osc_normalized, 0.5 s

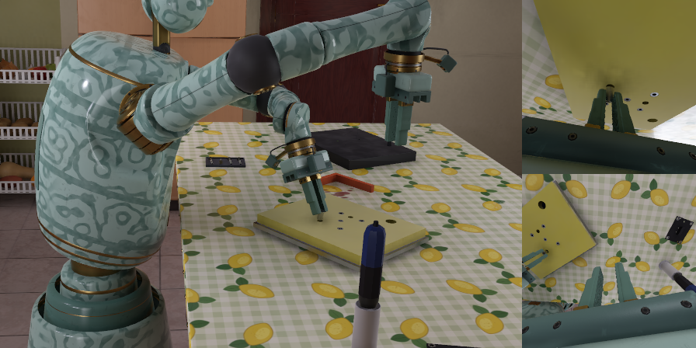R 567 -381 291, 0 0 -100, 31 -95 0, 20. L 492 -141 62, 27 -40 -87, 83 56 0, 11. Base. Camera 145 -1588 617, 14 94 -31, 99 -13 4

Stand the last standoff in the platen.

[0.000, 0.000, 0.000, 0.000, 0.000, 0.000, 0.64, 0.007, -0.003, -0.040, -0.001, 0.001, 0.006, 1.00, 0.000, 0.000, 0.000]
